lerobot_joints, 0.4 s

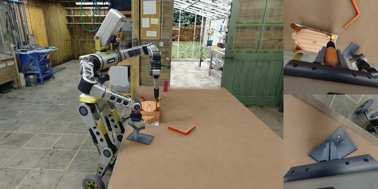R joints 74 57 -102 86 -98 64 -26, 449 -340 15, 0 0 -100, -85 53 0, 2. L joints 106 0 -102 68 -72 81 82, 486 -63 261, 6 -6 -100, 29 -95 8, 34. Torso joints 413. Base. Camera 850 -1301 646, -34 88 -32, 93 36 0
{"right_j1.pos": 73.8, "right_j2.pos": 56.7, "right_j3.pos": -102.2, "right_j4.pos": 86.0, "right_j5.pos": -97.9, "right_j6.pos": 63.6, "right_j7.pos": -26.2, "right_grip.pos": 1, "left_j1.pos": 105.8, "left_j2.pos": 0.2, "left_j3.pos": -101.7, "left_j4.pos": 67.9, "left_j5.pos": -72.5, "left_j6.pos": 80.9, "left_j7.pos": 82.3, "left_grip.pos": 31, "t1.pos": 413.2, "forward.pos": 0.0, "left.pos": 0.0, "turn_left.pos": 0.0}

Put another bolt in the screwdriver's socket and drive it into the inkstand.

{"right_j1.pos": 78.6, "right_j2.pos": 60.2, "right_j3.pos": -102.5, "right_j4.pos": 91.5, "right_j5.pos": -94.0, "right_j6.pos": 65.0, "right_j7.pos": -28.6, "right_grip.pos": 0, "left_j1.pos": 107.3, "left_j2.pos": 0.4, "left_j3.pos": -100.7, "left_j4.pos": 67.7, "left_j5.pos": -71.4, "left_j6.pos": 82.7, "left_j7.pos": 82.1, "left_grip.pos": 22, "t1.pos": 411.9, "forward.pos": 0.0, "left.pos": 0.0, "turn_left.pos": 0.0}
